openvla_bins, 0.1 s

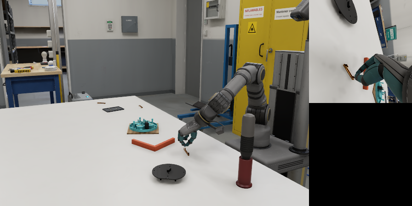R 123 162 1100, -3 78 62, -99 6 -12, 0, tips 13 35 102, 14 43 102, 6 37 60. Base. Camera 448, -1 -97 -23

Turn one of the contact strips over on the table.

129 131 123 128 126 128 16 128 128 128 128 128 128 128 128 128 128 128 128
